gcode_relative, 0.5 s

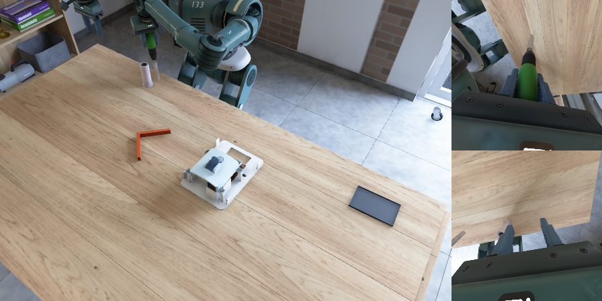R 329 -310 266, 0 1 -100, 0 -100 -1, 53. L 280 -49 285, -16 -24 -96, 86 -51 -2, 34. Base. Camera 1100 879 1027, -54 -38 -75, -58 82 0

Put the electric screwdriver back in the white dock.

T2 G91 G1 X-42.3 Y-95.3 Z4.3 A-2.2 B0.4 C-14.6 S0.2
